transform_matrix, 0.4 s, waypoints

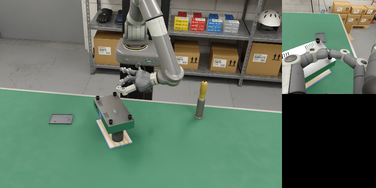R 477 -30 204, -6 -94 -35, -100 6 0, 0, tips 0 -13 158, 30 115 165, 0 9 160, -30 116 164. Base. Camera 1739 199 1031, -82 -8 -56, -11 99 3
matrix: -0.021 -0.998 -0.056 0.477 -0.348 0.060 -0.935 -0.030 0.937 0.000 -0.349 0.204; gripper: 0.000; thumb: 0.000 -0.013 0.158; index: 0.030 0.115 0.165; middle: 0.000 0.009 0.160; ring: -0.030 0.116 0.164
base: 0.000 0.000 0.000

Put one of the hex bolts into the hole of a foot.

matrix: -0.021 -0.998 -0.062 0.473 -0.322 0.065 -0.944 -0.007 0.946 0.000 -0.323 0.186; thumb: 0.000 -0.013 0.157; index: 0.030 0.120 0.161; middle: 0.000 0.008 0.159
